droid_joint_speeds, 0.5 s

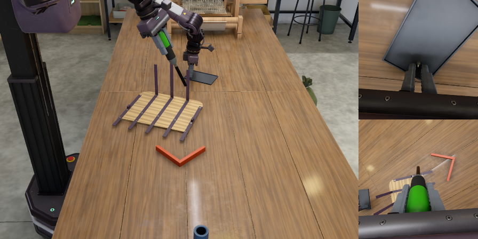R joints 133 64 -119 122 -75 0 -4, 494 -271 1142, 42 0 -91, -46 -86 -21, 30. L joints 70 6 -129 20 -58 30 -60, 592 241 776, -9 0 -100, 4 -100 0, 10. Torso joints 805. Base. Camera 535 -1432 1655, 0 82 -57, 100 0 0

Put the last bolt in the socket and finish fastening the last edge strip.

[0.00, 0.00, 0.00, 0.00, 0.00, 0.00, 0.00, 1.00, 0.02, 0.05, 0.09, 0.09, -0.01, -0.11, -0.02, 1.00, 0.000, 0.000, 0.000, 0.000]
